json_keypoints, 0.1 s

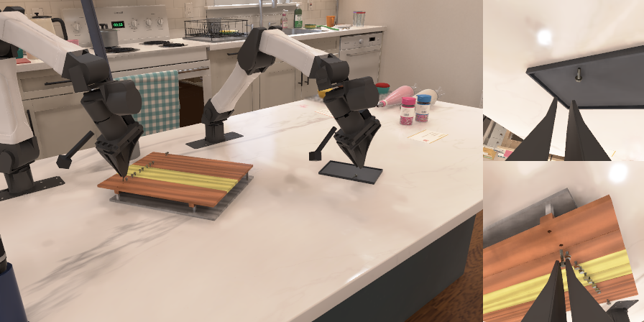R 278 -110 828, -12 42 -90, -96 -26 0, 6. L 572 401 804, 24 52 -82, -95 29 -9, 13. Camera 1176 -420 1209, -75 55 -37, 60 80 -3
{"right": {"points": [292.2, -160.1, 935.7, 290.4, -106.5, 827.6, 265.5, -113.4, 827.7]}, "left": {"points": [543.7, 337.9, 902.0, 556.4, 405.6, 802.4, 587.7, 396.1, 805.4]}}

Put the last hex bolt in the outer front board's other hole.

{"right": {"points": [292.0, -160.1, 935.7, 287.5, -107.3, 827.6, 268.2, -112.5, 827.7]}, "left": {"points": [543.1, 337.8, 900.5, 555.3, 405.5, 800.8, 586.7, 396.0, 803.6]}}
